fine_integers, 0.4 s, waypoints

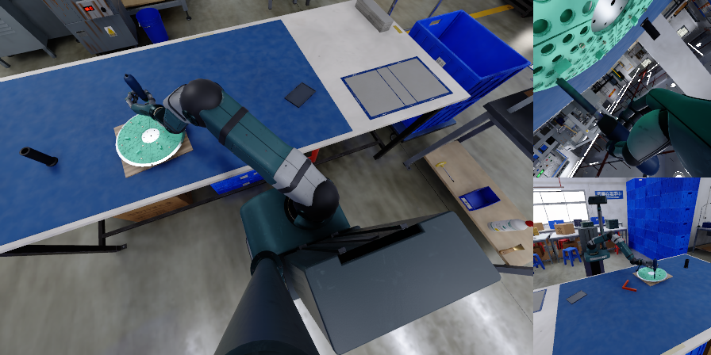R 723 454 154, 100 0 4, 0 100 0, 23, tips 16 29 123, 22 67 125, 5 67 124. Base. Camera -7 155 716, 34 -12 -93, -33 -95 0
72254,45416,15386,4,15355,-23,2329,1647,2892,12326,2159,6695,12474,464,6746,12416,0,0,0

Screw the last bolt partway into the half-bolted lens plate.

72328,45384,16526,0,15469,-26,933,1652,5273,11539,2074,5081,11961,446,6013,12203,1,0,-1
